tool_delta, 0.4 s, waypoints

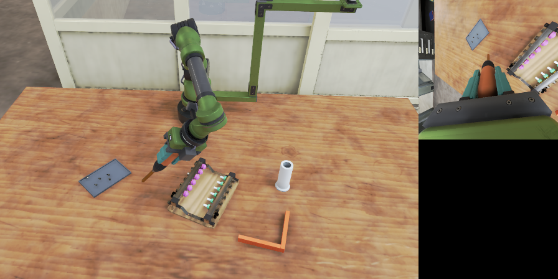R -116 669 656, -55 81 20, 81 47 35, 32. Camera 884, 0 68 74, 100 0 0

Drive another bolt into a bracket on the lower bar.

R450532425462473527484
